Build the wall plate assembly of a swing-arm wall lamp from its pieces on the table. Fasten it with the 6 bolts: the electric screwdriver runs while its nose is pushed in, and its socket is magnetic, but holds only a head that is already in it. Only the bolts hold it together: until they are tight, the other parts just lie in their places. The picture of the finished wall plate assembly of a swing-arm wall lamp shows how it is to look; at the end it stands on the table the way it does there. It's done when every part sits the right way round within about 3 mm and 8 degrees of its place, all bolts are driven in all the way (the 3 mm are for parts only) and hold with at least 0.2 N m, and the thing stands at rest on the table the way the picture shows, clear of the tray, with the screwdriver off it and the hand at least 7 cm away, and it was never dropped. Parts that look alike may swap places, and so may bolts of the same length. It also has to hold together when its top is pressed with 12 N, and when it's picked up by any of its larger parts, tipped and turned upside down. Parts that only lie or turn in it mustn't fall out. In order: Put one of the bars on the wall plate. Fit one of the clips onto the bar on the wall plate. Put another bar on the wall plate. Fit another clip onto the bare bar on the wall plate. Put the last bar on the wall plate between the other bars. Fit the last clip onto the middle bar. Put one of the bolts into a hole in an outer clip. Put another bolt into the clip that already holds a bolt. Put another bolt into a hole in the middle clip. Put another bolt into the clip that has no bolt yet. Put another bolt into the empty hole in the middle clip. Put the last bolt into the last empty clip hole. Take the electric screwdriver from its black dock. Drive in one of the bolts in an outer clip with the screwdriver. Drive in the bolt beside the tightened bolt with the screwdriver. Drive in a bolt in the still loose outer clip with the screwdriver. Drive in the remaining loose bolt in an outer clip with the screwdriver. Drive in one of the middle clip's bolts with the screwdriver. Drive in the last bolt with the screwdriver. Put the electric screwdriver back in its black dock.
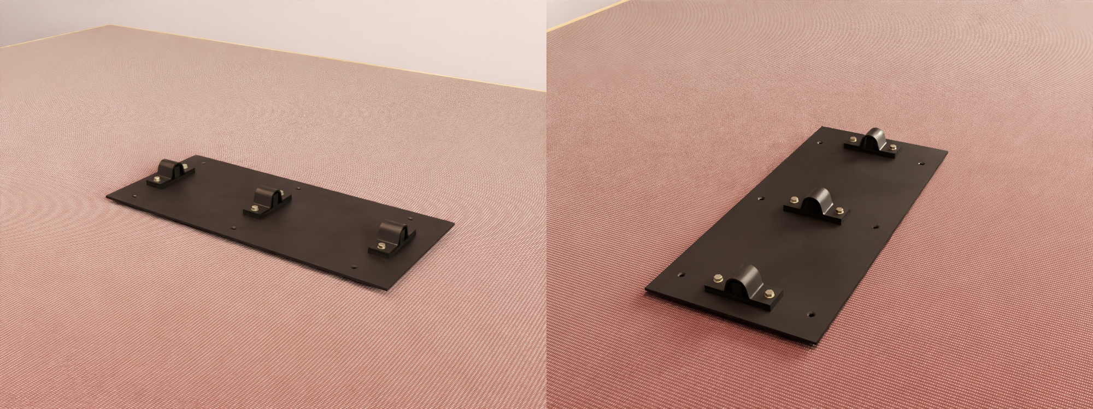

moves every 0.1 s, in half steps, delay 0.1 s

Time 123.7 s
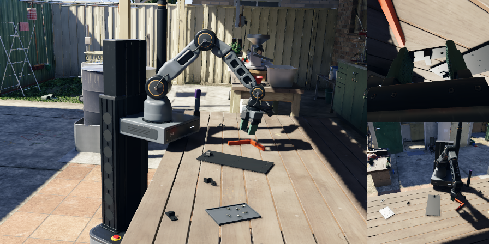C514 R584621676484599503543509410054e530515685

R517504392493546492500
R517506392493546492500
R517508394493546492500
R516512393493546492500
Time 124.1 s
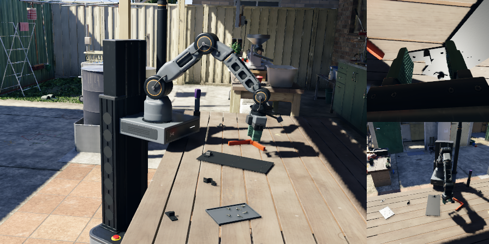C514 R587622653491600503510504401054e531519674

R514516392493544492500
R516518393492544491500
R515522398492546491500
R511534414494540494500
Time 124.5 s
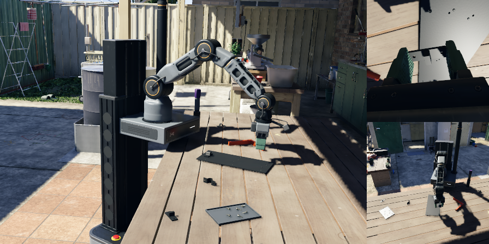C514 R590625630498600501476501403054e532526663

R509546433498532496500
R505540464498518499500
R503524488
R502508501
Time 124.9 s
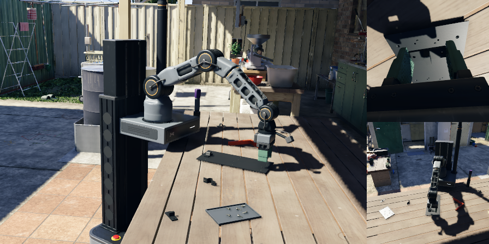C514 R592633616501600499454500411054e534536655

R501502503500500500500
hold
R500500500
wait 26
R501506503
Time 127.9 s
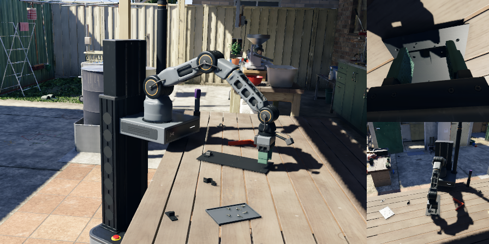C514 R592634616501600499454499411054e534536655

R500518504
R500526504501498503500
R500524504
R501518503
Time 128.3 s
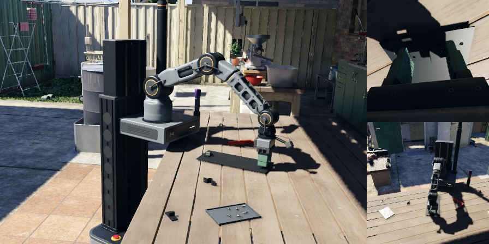C514 R592638616499600499455499411054e535538654

R499512502
hold
hold
R500500500
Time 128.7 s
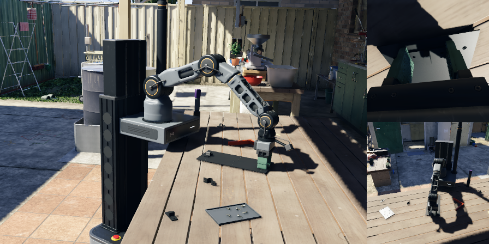C514 R592641617499600499455499411054e536540654

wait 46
R500500500500500500514
R500500500500500500508
hold
hold
hold
hold
hold
hold
hold
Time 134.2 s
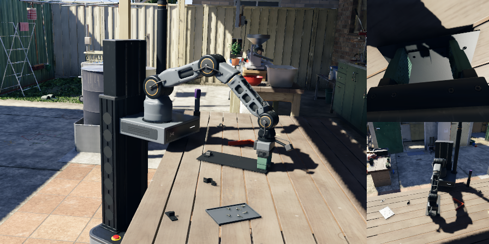C514 R592641617499600499455499411062e536540654

hold
R500496500
R498488499
R498474503500498500508
R497454512500492500500
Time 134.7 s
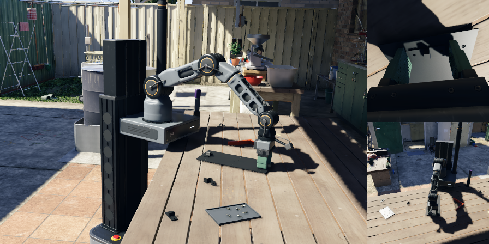C514 R592639617499600499455499411062e536539654

R496446535500480500500
R491450567500464500500
R486462591500454500500
R483470606500452500500
